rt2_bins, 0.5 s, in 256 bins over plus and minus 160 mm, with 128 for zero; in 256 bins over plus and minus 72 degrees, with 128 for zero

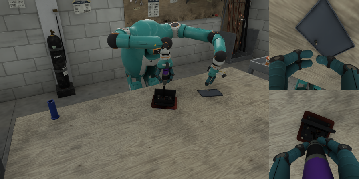R 531 -144 167, -5 4 -100, 21 98 3, 20, tips 0 -20 145, 12 15 146, -12 20 145. L 530 228 54, -26 -1 -96, 43 -90 -11, 7, tips 0 13 130, 12 -11 130, -12 -11 130. Base. Camera 1411 -722 664, -81 35 -47, 41 91 -3

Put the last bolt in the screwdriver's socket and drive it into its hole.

0 129 128 127 128 128 128 245 128 128 128 128 128 128 128 128 128 128 128 128 128 128 128 241 128 128 128 128 128 128 128 128 128 128 128 128
